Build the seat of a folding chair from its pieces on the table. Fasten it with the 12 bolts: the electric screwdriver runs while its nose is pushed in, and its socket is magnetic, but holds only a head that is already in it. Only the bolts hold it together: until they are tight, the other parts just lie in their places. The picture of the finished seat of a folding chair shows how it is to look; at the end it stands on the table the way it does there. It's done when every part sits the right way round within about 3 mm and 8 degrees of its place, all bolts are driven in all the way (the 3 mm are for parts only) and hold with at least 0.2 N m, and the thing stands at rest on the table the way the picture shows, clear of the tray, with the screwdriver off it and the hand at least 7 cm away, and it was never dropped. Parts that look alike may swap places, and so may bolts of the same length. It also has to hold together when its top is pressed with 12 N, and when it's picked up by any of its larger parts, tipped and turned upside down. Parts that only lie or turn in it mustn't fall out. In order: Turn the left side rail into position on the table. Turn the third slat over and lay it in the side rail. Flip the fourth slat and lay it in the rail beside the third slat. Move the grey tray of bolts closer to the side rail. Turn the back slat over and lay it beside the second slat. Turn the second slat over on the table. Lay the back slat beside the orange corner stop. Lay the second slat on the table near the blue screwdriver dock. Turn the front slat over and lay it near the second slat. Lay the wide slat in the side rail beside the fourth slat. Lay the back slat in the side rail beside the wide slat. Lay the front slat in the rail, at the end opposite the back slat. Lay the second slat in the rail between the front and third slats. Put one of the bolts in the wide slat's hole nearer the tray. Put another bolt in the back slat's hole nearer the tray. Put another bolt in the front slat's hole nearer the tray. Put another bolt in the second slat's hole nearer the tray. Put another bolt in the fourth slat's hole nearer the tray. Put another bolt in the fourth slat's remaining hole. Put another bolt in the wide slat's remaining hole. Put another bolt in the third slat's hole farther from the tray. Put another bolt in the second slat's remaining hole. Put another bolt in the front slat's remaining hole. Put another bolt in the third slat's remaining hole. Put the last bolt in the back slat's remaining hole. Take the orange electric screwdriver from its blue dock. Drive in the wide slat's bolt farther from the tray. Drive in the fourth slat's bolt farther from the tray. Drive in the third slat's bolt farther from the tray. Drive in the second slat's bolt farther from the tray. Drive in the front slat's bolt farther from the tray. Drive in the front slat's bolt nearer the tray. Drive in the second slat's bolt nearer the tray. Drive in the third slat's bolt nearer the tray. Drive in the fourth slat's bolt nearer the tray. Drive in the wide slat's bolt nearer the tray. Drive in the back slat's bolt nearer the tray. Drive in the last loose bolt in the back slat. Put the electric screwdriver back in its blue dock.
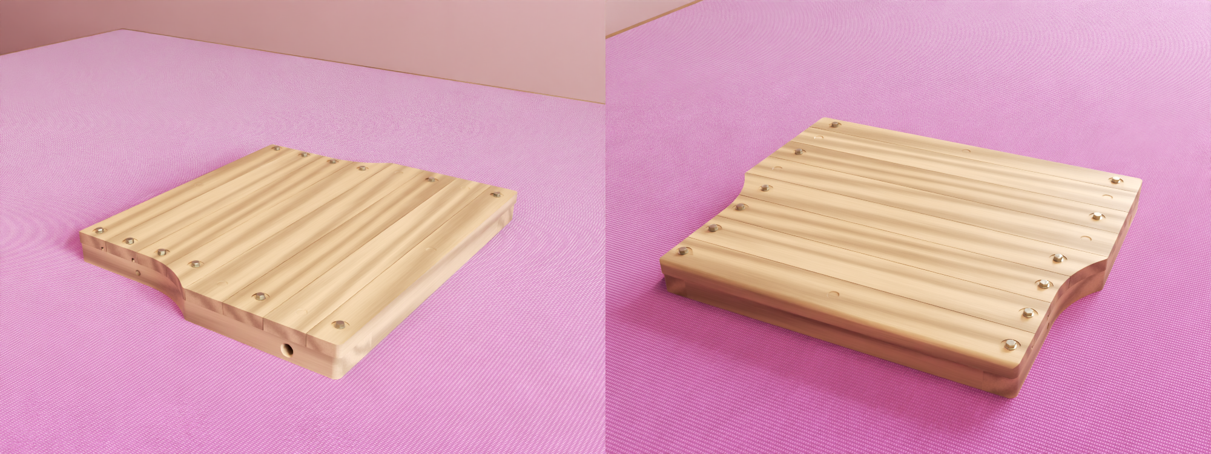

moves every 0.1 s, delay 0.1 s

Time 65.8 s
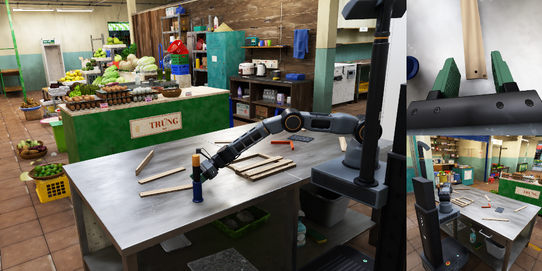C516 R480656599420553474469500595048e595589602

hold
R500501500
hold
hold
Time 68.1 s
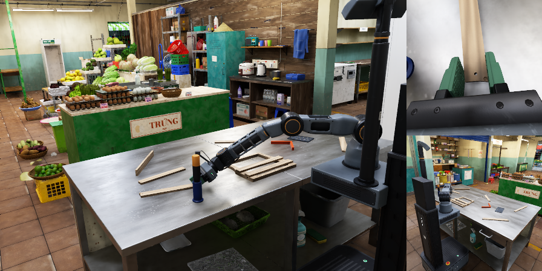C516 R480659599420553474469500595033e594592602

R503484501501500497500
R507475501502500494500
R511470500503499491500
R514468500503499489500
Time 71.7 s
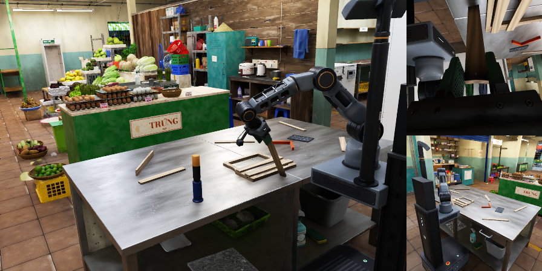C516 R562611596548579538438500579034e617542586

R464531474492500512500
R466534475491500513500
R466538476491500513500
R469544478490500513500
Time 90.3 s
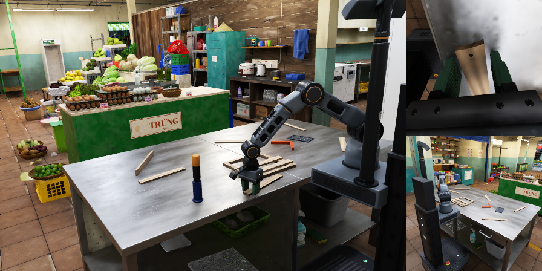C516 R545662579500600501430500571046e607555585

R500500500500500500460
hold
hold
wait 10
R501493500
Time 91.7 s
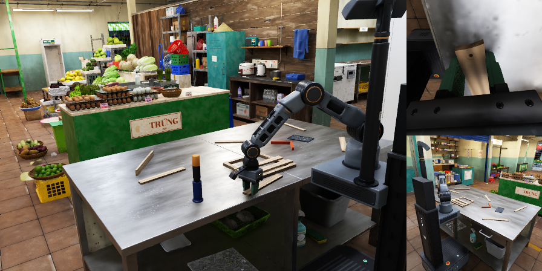C516 R545662579500600501430500571033e607555585

R501481500500499500500
R505468503500496500500
R512458507500491500500
R522458513500484500500
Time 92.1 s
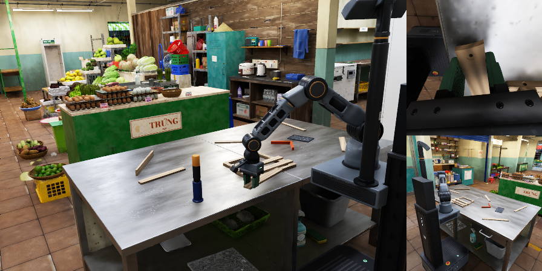C516 R547653580500600501426500568033e610550586

R532465520500478500500
R538475525500473499500
R540483526500470499500
R542489526500469499500
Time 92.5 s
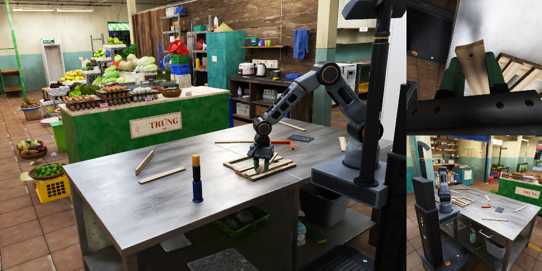C516 R560639589499600500408499538033e624536590

R543493526500469499500
R541495527501468499500
R539496528501468499500
R535496529500469500500
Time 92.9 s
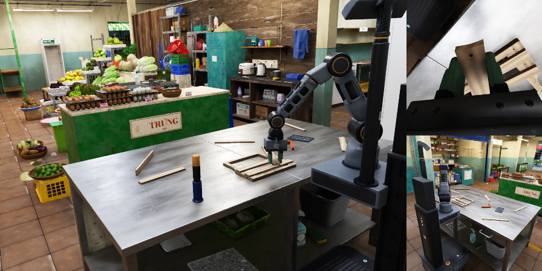C516 R578636600500600500400500492033e637528595

R530495531500469500500
R524495532501470499500
R518496533501470499500
R514497535500470500500
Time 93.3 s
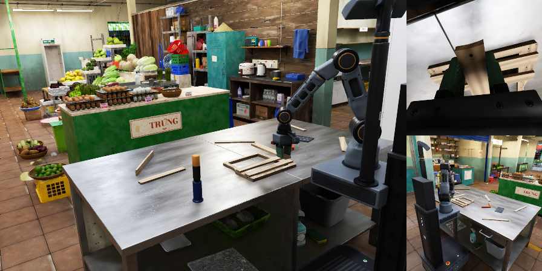C516 R590634614501600499414500449033e647524598

R510498538500470500500
R506500539501470500500
R503502541501469500500
R499503543501469500500
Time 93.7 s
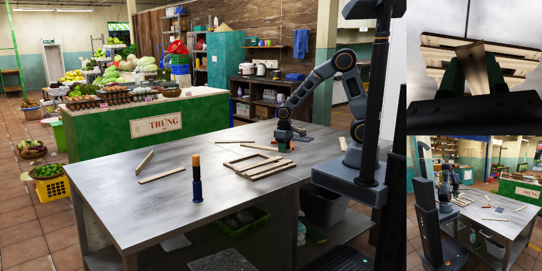C516 R593633630501600499446500416033e648524603

R495503544501469500500
R490504545501469500500
R487506546501469500500
R485506546501469500500
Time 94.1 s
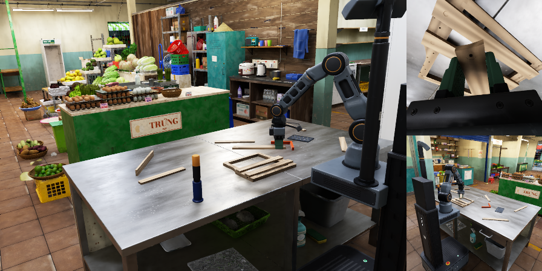C516 R590635649501600500490500401033e643528612

R485505546501469500500
R485508546500469500500
R485515545500470500500
R487524537501475501500
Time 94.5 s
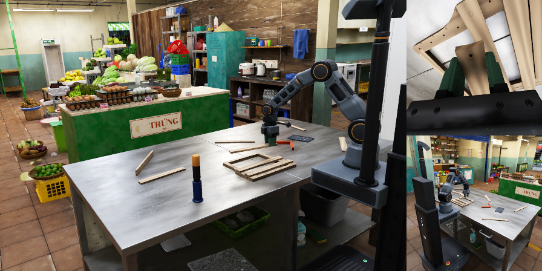C516 R583638669502600500536499407033e635536623

R491533526501483501500
R495533514501490501500
R497525506
R498514501
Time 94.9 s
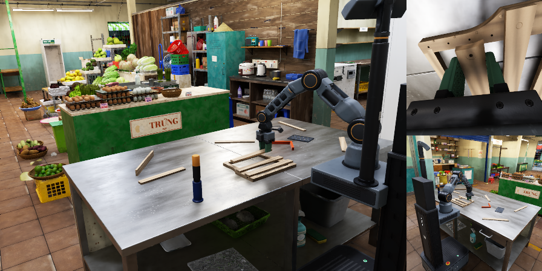C516 R580651679502600501556500417033e628547633

R499506500500500500500
hold
hold
hold
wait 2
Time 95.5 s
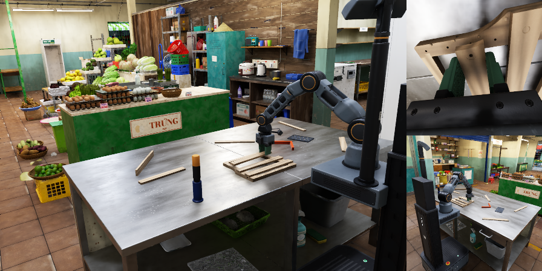C516 R579653679502600501556500417033e627549634

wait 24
R500501500
R500505501499500501500
R500508501
R500509501
R500508500
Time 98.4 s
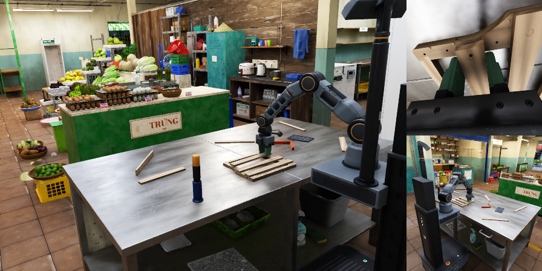C516 R579656679501600500556499417033e626550635

hold
hold
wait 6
R500500500500500500514
R500500500500500500508
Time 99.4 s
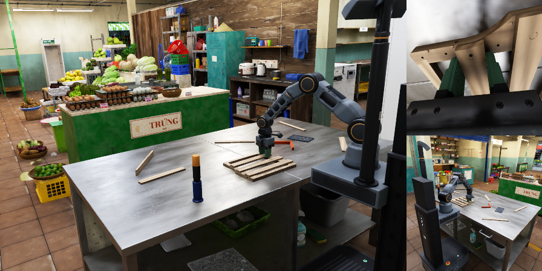C516 R579657679501600500556500417033e626552636

hold
hold
hold
R500493500
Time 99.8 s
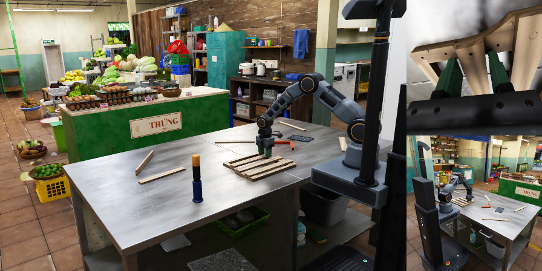C516 R579657679501600500556500417041e626552636

R500485500
R499482500
R499485500
R499491501
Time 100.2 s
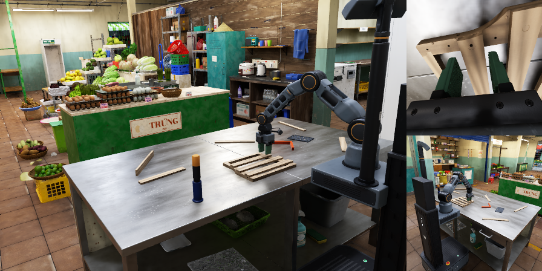C516 R579652679501600500556500417041e627549634

hold
hold
R501500500
hold
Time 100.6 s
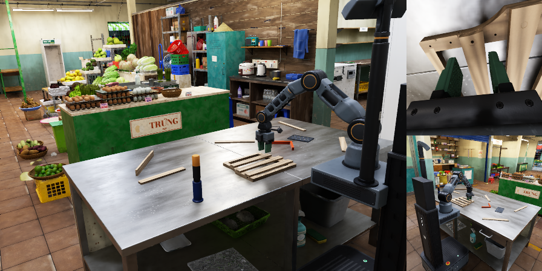C516 R579650679501600500556500417041e628548634

hold
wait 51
R501496500500501500515
R505487501500503500500
R515483502500508500500
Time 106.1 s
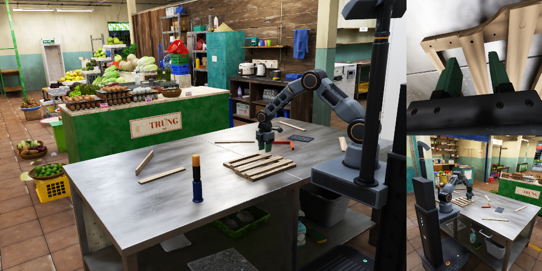C516 R579649679501600500555500417041e628548633

R531487505500518500500
R544494507500526500500
R550498507500529500500
R551500507500530500500
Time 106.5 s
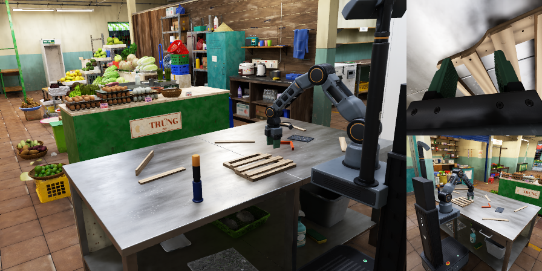C516 R594644682500600500529500404056e636541632

R550501507500530499500
R551502507500529499500
R552503507500529500500
R552503507500530500500
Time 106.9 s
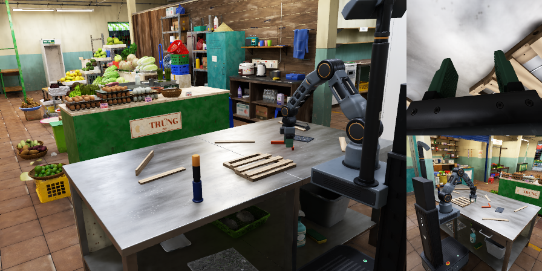C516 R616645685500600500485500401056e646536633

R551503507500530499500
R550503508500529499500
R550503509500529499500
R550503510500529500500
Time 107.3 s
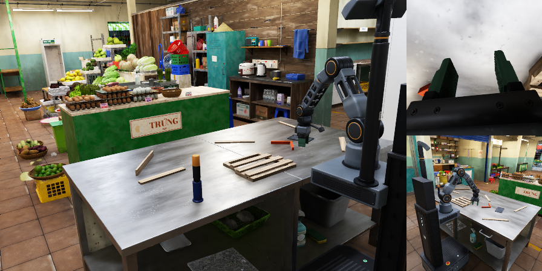C516 R638646689500600500443500418056e656534635

R549503509500530500500
R549503507500530499500
R550503507500529499500
R551503507500529499500
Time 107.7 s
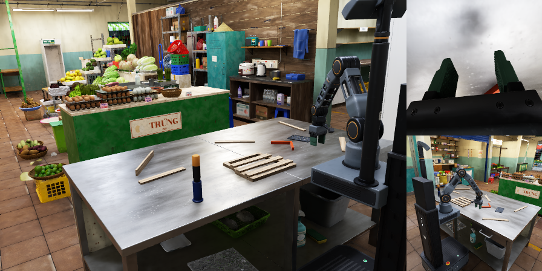C516 R660648693500600500413500451056e665534637

R551502508500529499500
R550502508500529499500
R551502509500529500500
R551503508500529500500
